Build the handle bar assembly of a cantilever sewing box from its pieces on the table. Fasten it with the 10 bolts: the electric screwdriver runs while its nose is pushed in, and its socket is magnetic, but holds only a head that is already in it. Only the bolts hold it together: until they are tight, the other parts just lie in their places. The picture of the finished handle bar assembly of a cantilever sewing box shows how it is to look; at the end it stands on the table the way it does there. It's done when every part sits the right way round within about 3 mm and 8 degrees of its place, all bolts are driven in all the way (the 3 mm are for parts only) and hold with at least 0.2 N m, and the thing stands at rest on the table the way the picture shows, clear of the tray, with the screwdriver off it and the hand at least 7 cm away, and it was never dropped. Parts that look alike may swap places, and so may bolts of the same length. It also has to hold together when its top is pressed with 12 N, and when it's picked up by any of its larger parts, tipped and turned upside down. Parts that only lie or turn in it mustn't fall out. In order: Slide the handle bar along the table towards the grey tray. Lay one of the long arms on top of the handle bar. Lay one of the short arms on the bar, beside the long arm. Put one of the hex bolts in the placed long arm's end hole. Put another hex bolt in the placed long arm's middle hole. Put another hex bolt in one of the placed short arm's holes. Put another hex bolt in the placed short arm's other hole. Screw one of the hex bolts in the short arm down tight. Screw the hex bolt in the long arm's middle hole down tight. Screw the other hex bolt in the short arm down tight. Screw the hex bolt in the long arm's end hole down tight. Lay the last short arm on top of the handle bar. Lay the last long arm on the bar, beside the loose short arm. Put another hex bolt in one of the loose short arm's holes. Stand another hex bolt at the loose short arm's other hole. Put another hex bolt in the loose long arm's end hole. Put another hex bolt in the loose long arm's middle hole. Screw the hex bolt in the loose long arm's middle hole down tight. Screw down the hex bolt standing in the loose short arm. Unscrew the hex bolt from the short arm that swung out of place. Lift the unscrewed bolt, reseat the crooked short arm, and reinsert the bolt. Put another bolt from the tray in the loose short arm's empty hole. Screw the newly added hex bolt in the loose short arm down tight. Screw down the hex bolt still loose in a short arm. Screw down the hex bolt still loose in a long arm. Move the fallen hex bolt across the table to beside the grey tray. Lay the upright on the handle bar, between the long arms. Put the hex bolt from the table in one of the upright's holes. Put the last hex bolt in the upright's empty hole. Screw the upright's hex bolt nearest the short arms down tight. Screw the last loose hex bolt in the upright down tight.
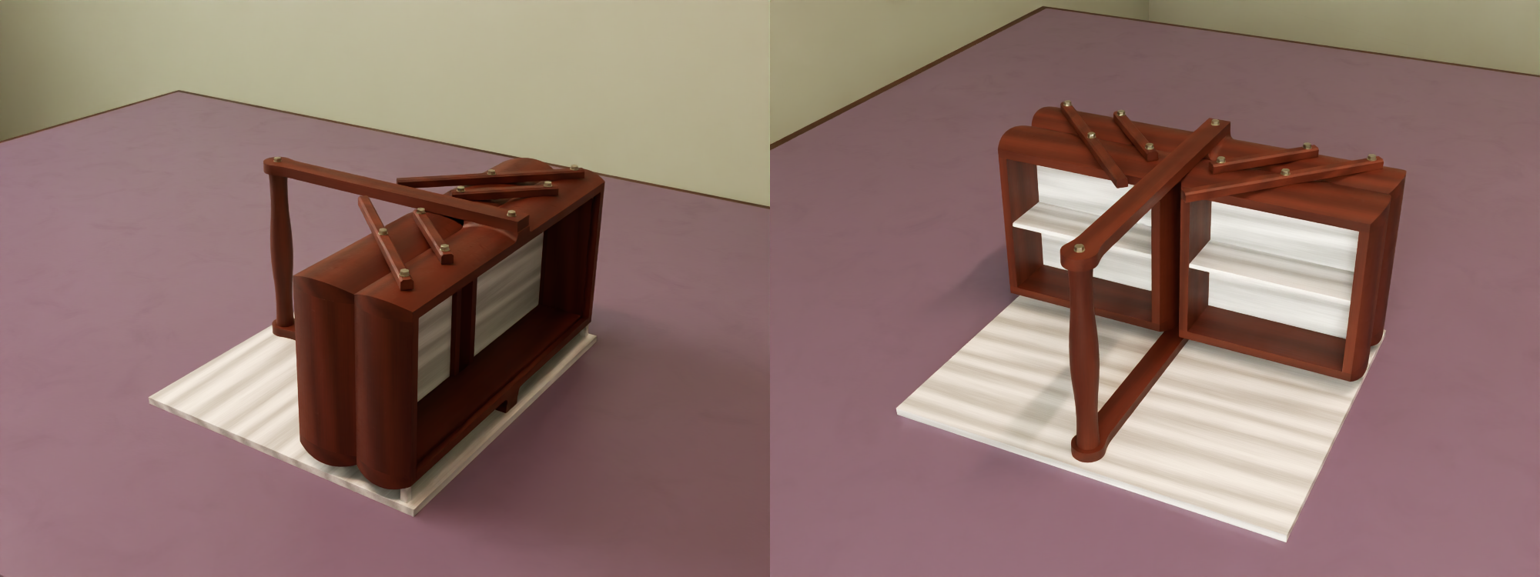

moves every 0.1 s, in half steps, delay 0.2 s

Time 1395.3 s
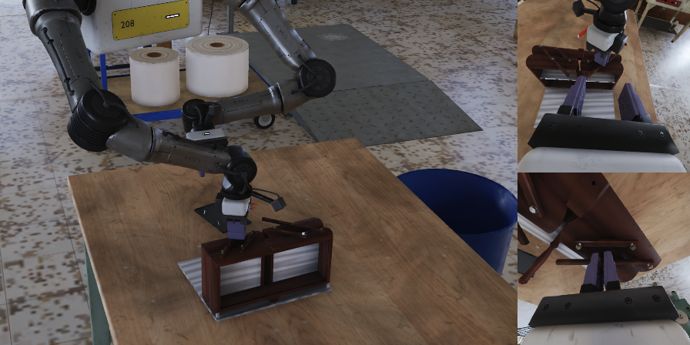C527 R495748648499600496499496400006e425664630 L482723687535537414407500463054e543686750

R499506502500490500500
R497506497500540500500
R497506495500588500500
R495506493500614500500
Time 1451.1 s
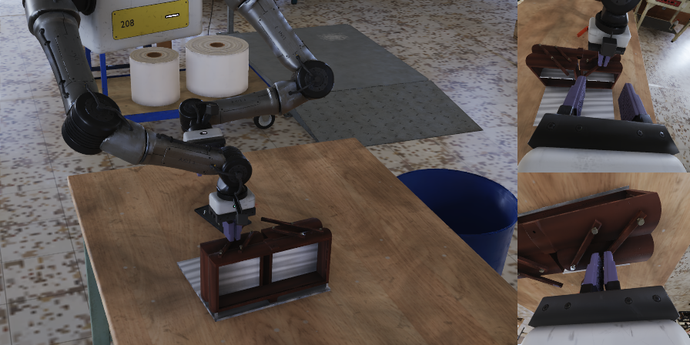C527 R492748651497600500401497489006e420669630 L480723687535537414407500463054e542687750

R500500500502618501500
R500500500502618501500
R500500500500618500500
R500500500500618500500
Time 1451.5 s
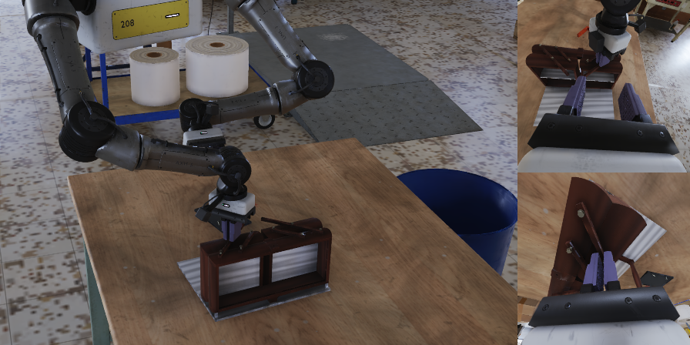C527 R493748652498600504429496570006e417675634 L480723687535537414407500463054e542687750

R500500500500618500500e491528519
R500500500500618500500
R500500500500616500500
R500500500500616500500
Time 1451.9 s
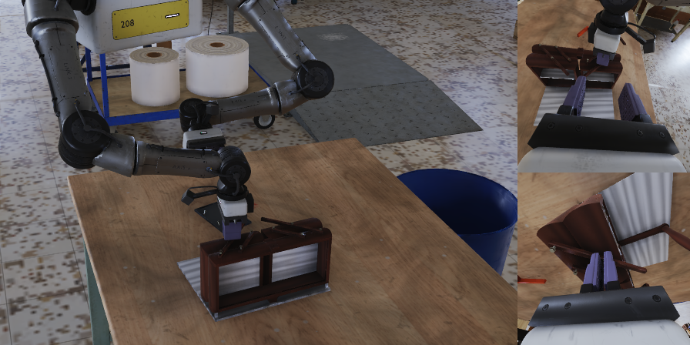C527 R494748652501600504499496600006e414682638 L480723687535537414407500463054e542687750

R500500500500618500500
R500498500500620500500e493528532
R500498500500618500500
R501500498500616500500
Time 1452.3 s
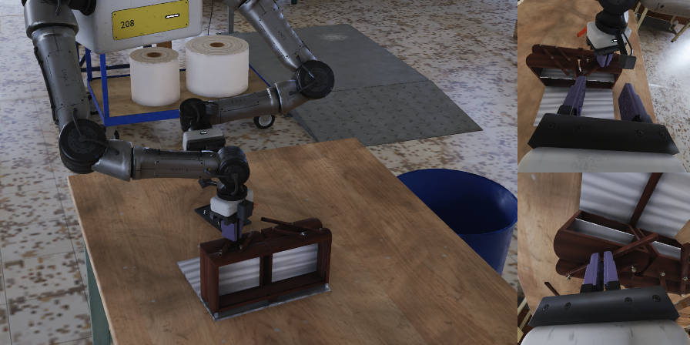C527 R495748650504600503577495564006e412689645 L480722688535537414407500463054e542687750

R501498498500618500500
R501498498500618500500e498528541
R500498500500618500500
R500498500500618500500
